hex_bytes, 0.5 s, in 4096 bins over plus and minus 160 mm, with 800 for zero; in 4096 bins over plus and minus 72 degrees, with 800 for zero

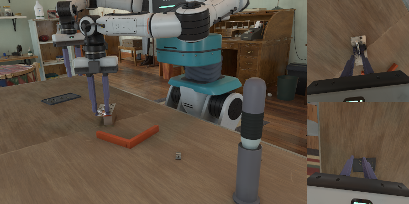R -345 201 1080, 0 100 0, -81 0 -59, 35. L -185 266 796, -1 100 -2, 100 1 2, 29. Base. Camera 323, -1 30 95, 100 5 0

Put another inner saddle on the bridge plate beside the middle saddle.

800800800800800800BA77F77FB77A800800800C68800800800
